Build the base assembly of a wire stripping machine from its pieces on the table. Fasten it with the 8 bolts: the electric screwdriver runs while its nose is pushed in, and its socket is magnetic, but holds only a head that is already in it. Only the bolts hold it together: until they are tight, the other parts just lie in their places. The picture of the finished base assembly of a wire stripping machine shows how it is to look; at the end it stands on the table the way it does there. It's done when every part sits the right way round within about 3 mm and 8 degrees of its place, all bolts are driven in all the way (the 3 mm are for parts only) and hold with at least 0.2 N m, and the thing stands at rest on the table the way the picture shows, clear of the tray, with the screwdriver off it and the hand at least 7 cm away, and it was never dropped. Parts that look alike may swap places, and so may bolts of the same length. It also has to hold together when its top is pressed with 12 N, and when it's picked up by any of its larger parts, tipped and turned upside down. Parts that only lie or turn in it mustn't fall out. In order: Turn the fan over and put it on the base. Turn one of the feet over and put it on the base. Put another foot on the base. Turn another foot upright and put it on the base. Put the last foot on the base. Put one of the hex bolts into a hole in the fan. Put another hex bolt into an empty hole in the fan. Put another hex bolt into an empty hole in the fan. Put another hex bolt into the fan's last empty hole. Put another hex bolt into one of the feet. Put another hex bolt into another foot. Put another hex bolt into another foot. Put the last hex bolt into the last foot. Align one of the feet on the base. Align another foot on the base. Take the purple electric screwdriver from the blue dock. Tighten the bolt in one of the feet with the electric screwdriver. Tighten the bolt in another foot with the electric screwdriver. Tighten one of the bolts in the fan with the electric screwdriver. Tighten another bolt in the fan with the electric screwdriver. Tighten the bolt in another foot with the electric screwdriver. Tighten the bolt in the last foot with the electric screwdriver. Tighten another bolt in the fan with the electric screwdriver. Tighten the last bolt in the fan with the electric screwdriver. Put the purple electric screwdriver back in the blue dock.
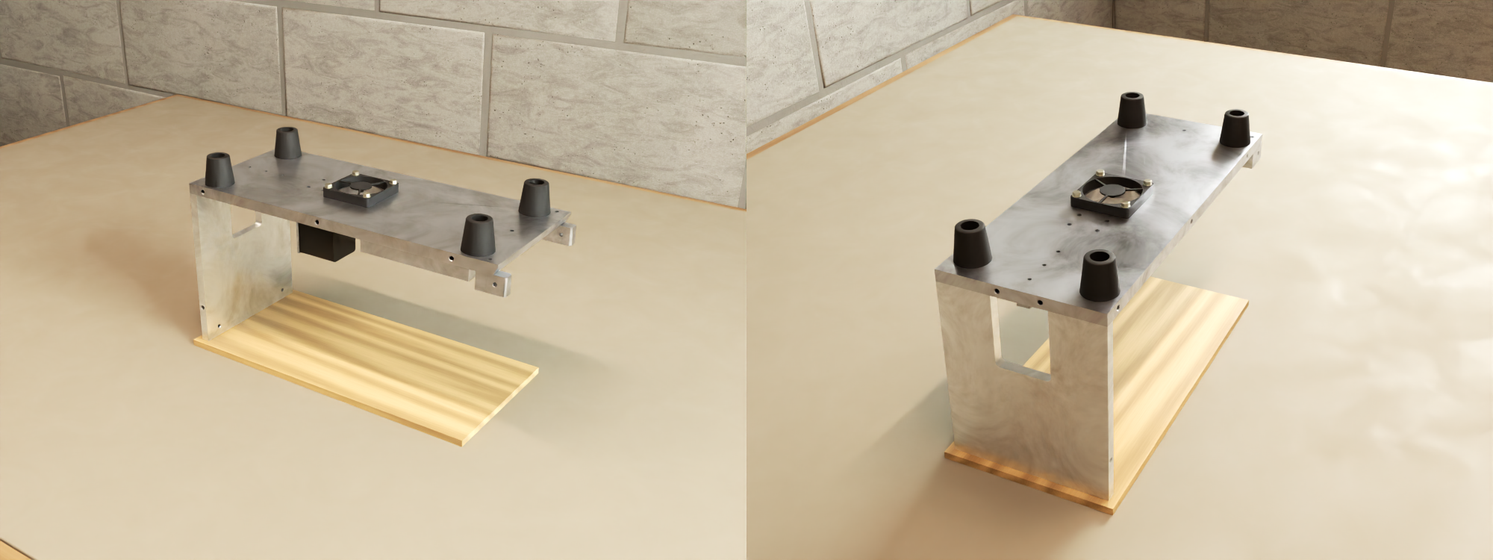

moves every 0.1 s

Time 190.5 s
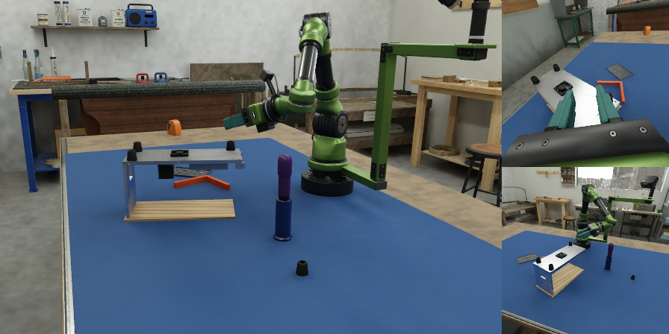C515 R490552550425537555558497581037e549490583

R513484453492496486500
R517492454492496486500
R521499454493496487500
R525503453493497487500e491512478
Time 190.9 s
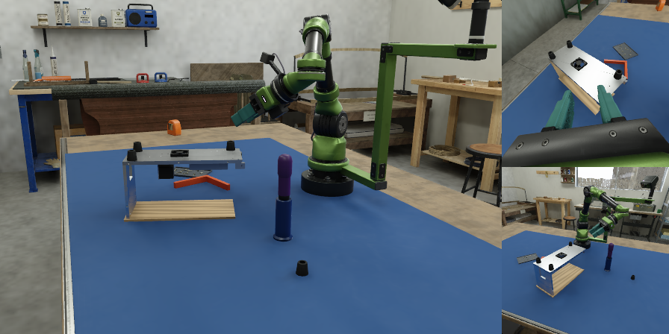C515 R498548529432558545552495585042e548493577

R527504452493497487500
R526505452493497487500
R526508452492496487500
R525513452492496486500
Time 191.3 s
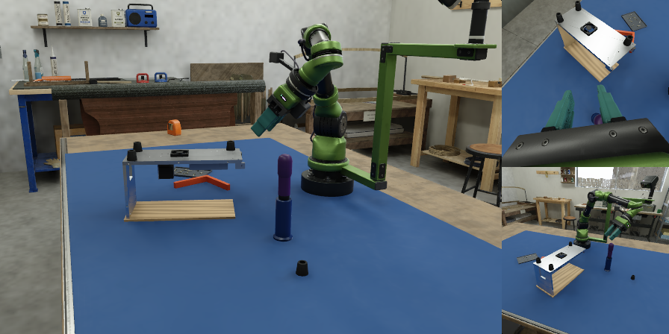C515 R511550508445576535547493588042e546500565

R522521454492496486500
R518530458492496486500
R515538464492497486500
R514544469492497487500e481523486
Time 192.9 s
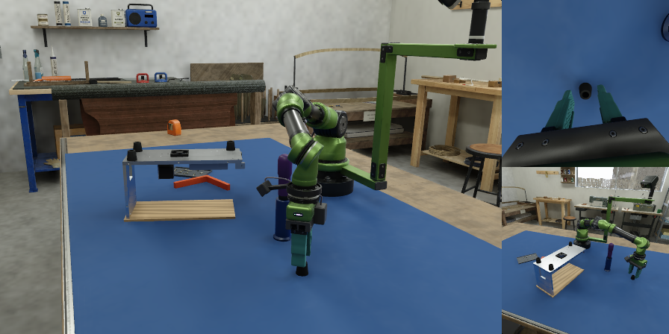C515 R530609466500600500530500595042e529539542

hold
hold
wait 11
R501505500
R503511500
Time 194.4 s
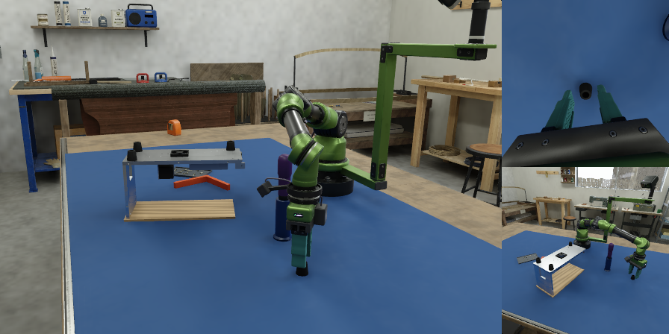C515 R531610466500600500530500595042e529539542

R503513500
R501511499
R499508499
R499505500
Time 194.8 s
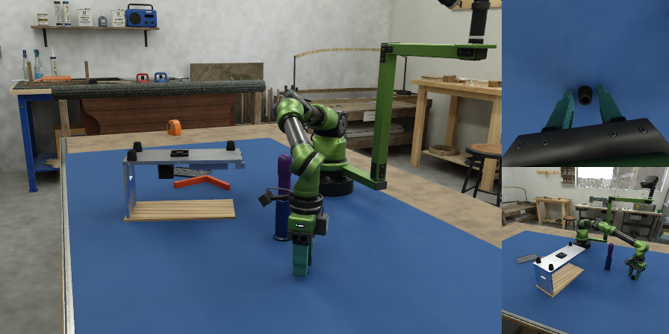C515 R531615466500600500530500595042e529542542

R499503500
hold
hold
R500500500500500500477
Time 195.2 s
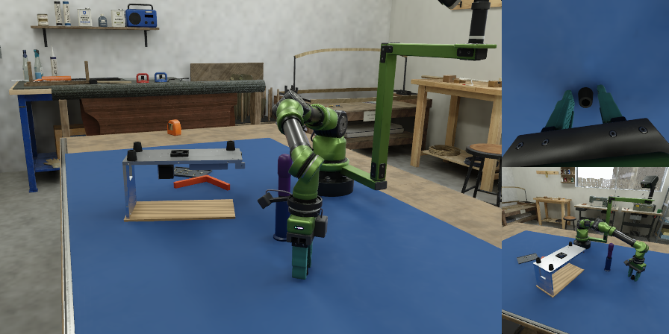C515 R531616466500600500530500595042e529542541

hold
hold
hold
hold
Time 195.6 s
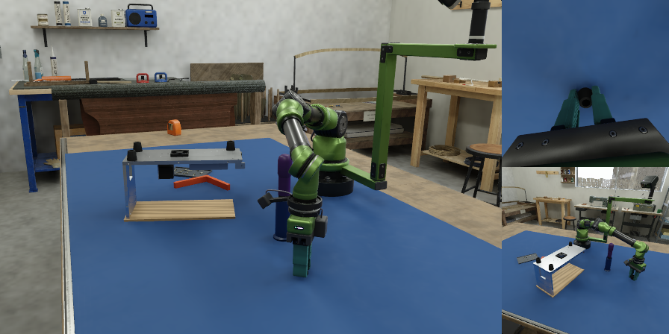C515 R531616466500600500530500595024e529542541

hold
R501500500500500500493
R501497500500500500504
R501493500
R500490500
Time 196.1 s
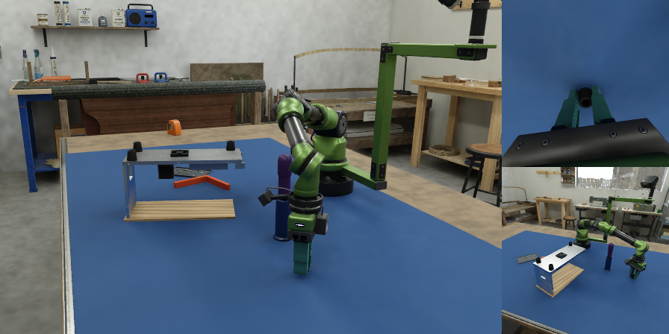C515 R531614466500600500530500595024e529541542

R500488500
R500490499
hold
hold
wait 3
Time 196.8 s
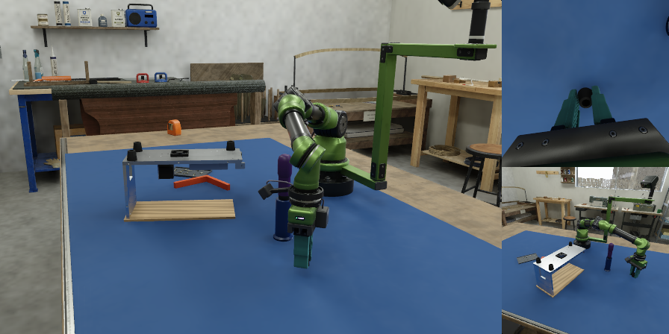C515 R531611466500600500530500595024e530540542

hold
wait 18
R500499501500501500500
R498494505500503500500
R495488511500505500500
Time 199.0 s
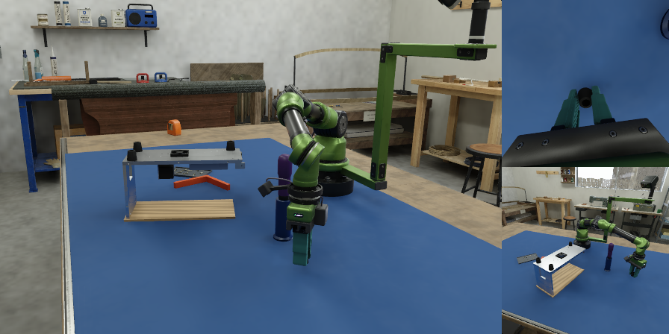C515 R530609467500600500533500594024e529538543

R492478519500508500500
R488470526500512500500
R485464530501514499500
R485462531501514499500e488471530
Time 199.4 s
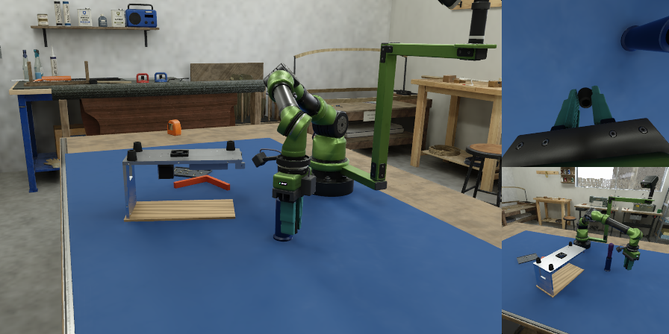C515 R525595479501600500550500587024e523526553

R486461531501515499500
R487462531501515500500
R487462531501515500500
R485463530501515499500
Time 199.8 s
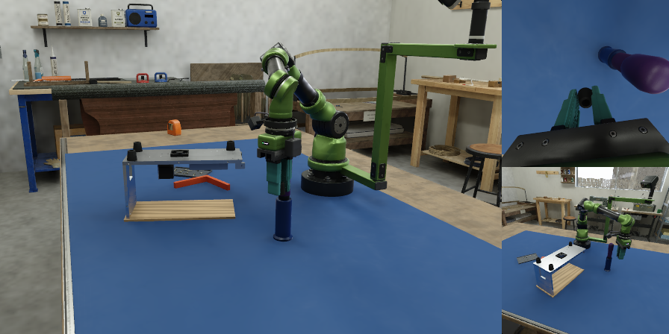C515 R519580490501600500566499575024e521513567

R483465531500515499500
R483468534500516499500
R482474538501516500500e504480534
R481481541501516500500
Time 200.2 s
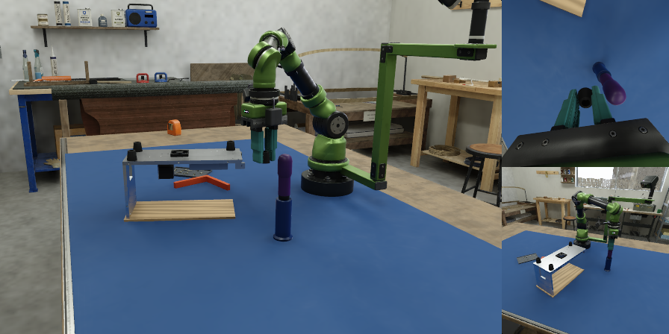C515 R511567505501600500582499557024e522503582

R480489543501516499500
R479496544501516499500
R479502544501515500500
R479505544501515500500
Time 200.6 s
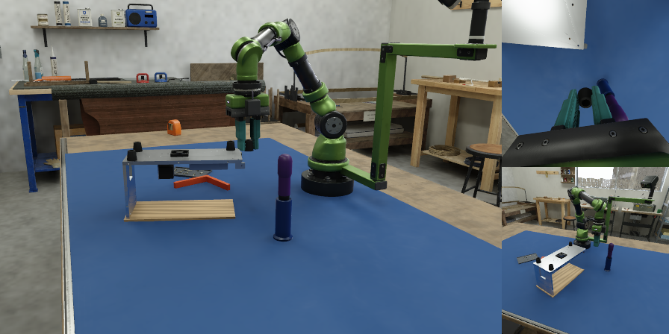C515 R502564524502600500593498536024e527496597

R479506543500514499500e510492526
R479507541500513499500
R484511533501511500500
R489515523501508500500
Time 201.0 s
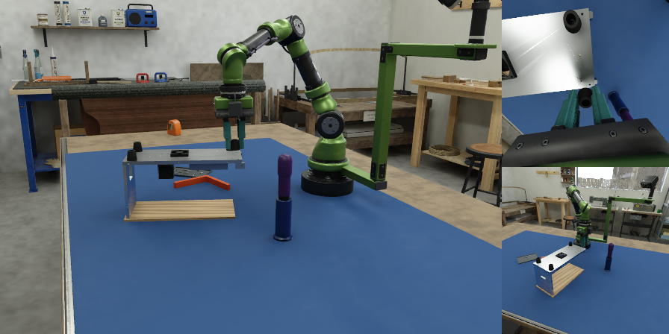C515 R493568542503600500599497517024e531493606

R494515513
R498513505500501500500
R500508501
hold
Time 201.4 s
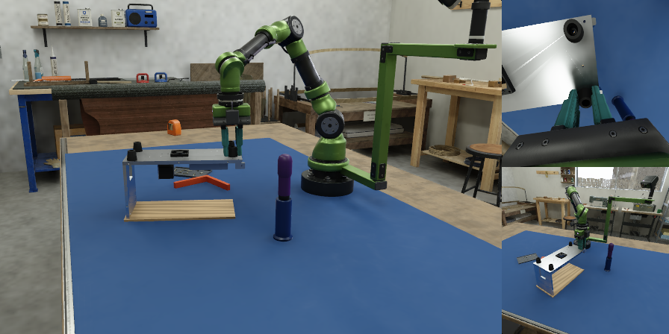C515 R491573545503600500599497513024e530493607

hold
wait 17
R500501500
R499503500500499500500
R499504500
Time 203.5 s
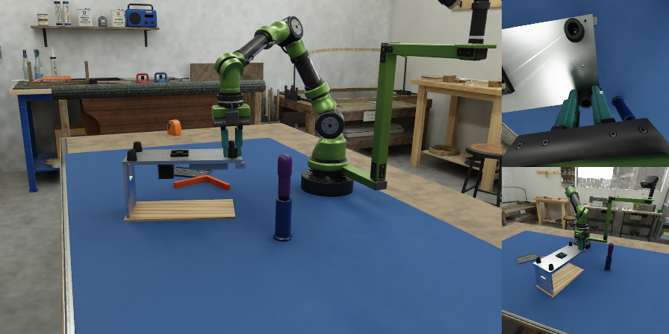C515 R491574545503600500599497514024e530494607

R500503501
R500502501
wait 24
R500500500500500500514
R500500500500500500513
hold
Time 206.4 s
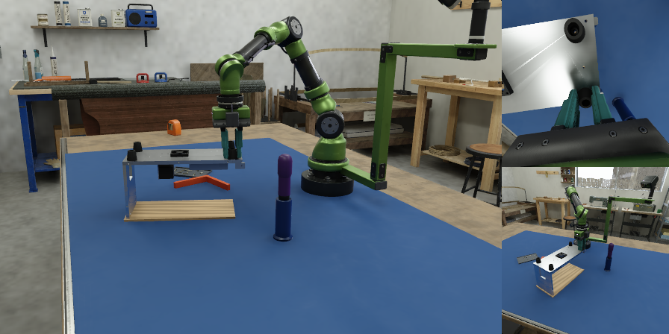C515 R491575545503600500599497514024e530494607

hold
hold
hold
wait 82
R500498500
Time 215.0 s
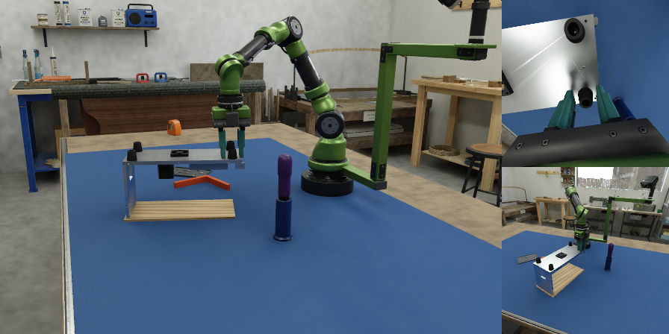C515 R491575545503600500599497514037e530494607

R500490500
R497480503501501500500
R491471512504502500500
R485469523508503499500
